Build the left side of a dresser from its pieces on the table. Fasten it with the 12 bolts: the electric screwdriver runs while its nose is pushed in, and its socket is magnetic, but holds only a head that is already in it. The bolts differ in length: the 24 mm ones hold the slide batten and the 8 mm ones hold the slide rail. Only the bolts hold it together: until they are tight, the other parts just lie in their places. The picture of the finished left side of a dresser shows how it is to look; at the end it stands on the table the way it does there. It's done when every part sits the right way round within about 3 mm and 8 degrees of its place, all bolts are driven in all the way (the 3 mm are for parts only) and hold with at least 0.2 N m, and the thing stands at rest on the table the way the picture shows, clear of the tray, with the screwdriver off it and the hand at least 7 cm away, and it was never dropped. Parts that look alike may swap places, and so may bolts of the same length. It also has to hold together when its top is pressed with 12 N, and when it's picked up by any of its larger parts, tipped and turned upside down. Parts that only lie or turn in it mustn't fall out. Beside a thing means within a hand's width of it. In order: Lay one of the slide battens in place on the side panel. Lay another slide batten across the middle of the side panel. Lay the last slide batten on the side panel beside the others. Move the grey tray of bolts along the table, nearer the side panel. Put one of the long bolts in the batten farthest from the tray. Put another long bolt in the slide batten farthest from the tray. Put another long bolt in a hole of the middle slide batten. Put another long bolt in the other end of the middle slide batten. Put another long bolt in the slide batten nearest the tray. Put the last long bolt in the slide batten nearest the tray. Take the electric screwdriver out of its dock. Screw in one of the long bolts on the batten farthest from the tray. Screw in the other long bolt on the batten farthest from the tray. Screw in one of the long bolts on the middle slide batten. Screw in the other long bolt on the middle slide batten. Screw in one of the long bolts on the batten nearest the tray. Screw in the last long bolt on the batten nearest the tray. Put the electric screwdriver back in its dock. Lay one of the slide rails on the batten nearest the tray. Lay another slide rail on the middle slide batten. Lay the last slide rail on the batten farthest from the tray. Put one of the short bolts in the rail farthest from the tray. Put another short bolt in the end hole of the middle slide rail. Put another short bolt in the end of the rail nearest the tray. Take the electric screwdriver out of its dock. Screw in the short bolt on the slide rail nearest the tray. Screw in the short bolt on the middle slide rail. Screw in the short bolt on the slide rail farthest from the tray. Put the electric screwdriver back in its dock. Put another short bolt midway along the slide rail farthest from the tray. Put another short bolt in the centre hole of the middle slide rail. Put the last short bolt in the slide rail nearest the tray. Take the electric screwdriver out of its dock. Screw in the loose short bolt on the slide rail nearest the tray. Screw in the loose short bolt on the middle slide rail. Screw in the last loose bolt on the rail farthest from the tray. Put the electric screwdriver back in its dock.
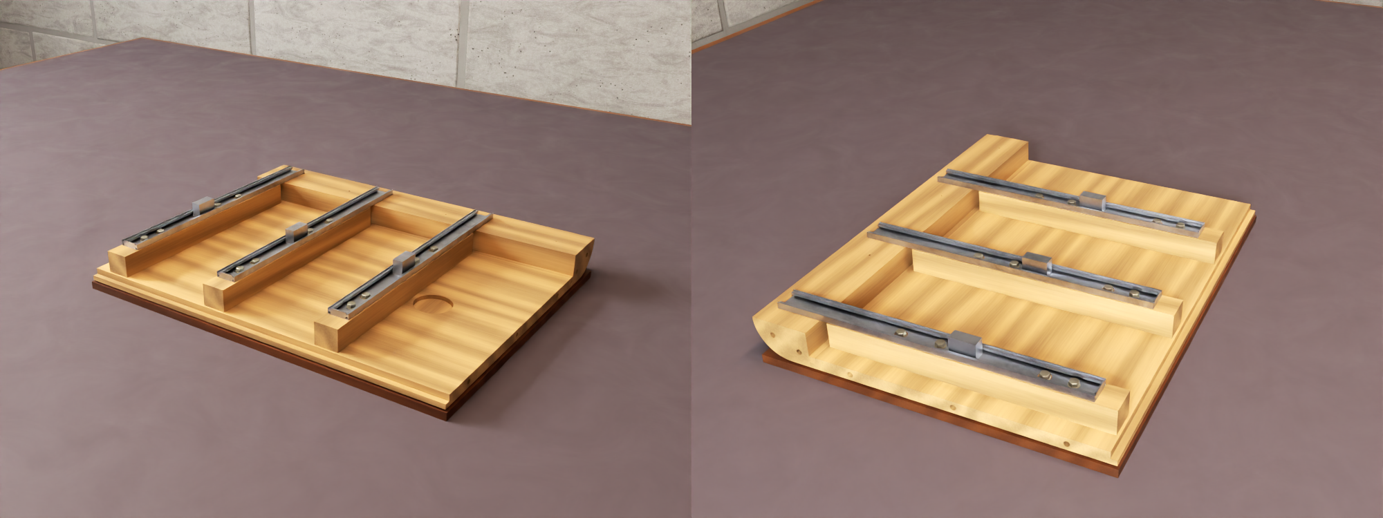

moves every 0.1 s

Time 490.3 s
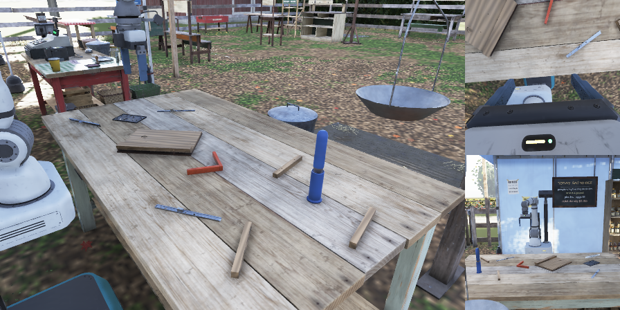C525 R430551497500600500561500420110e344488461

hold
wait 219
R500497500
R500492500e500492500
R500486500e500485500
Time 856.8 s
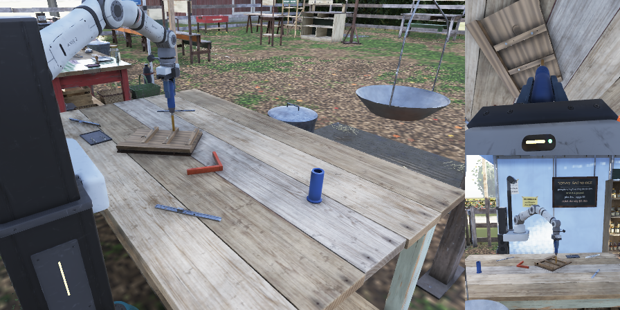C525 R435594599500600500538500592031e407506515

hold
hold
hold
hold
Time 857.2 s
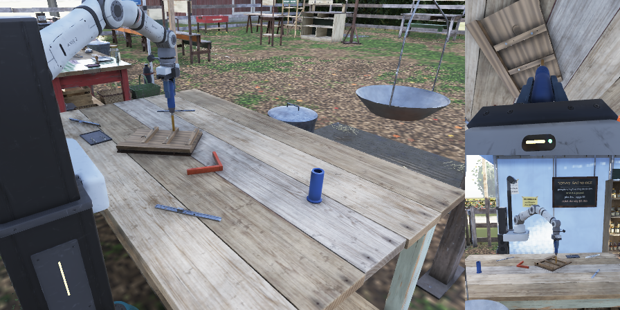C525 R435594599500600500538500592031e407506515

hold
hold
hold
hold
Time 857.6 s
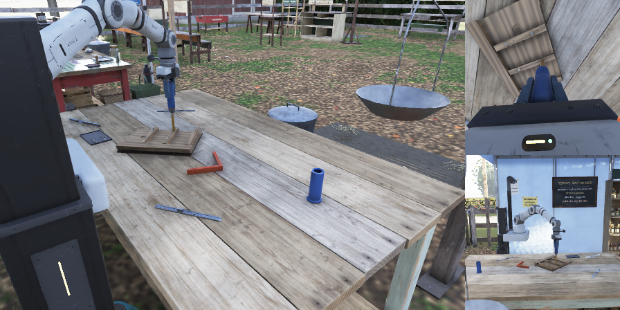C525 R435594599500600500538500592031e407506515

hold
hold
R500500500
R500492500
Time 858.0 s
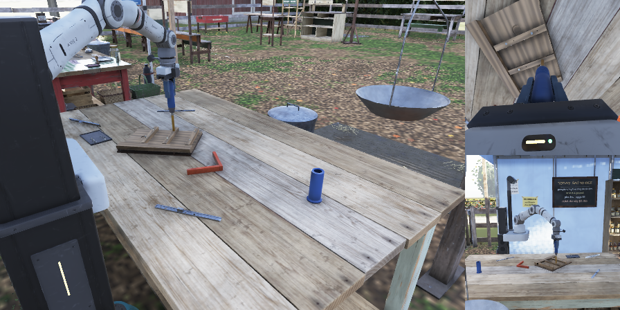C525 R435594599500600500538500592031e407506515

R500483500
R500475500
R500478499
R499487496
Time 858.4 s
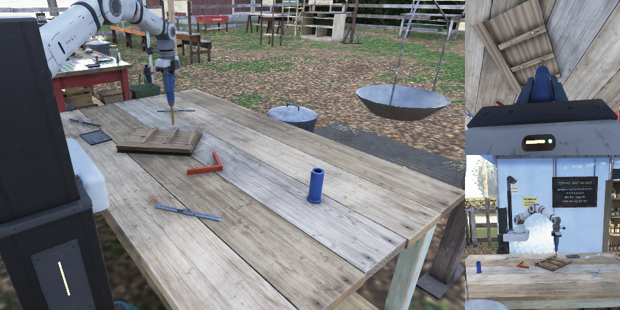C525 R435586599500600500538500592031e407503514

R497493490
R494493477
R492491467
R490496461
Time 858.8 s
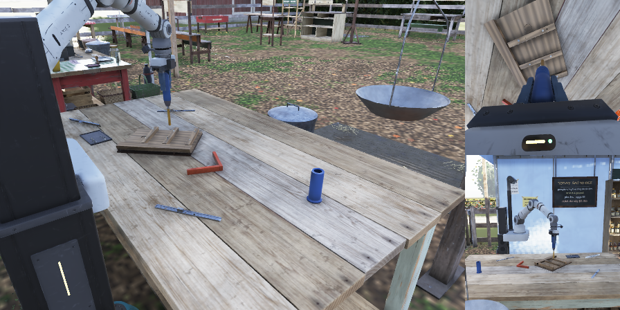C525 R432584588500600501538499592031e405491508

R490502461499500499500
R492505470
R495504481
R498502491
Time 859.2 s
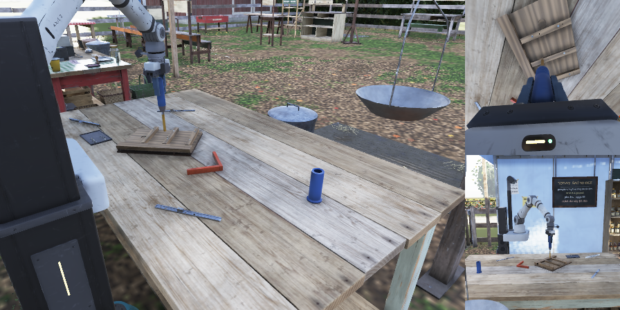C525 R429586577501600500538500592031e403481501

hold
hold
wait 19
R501499499
R502501499
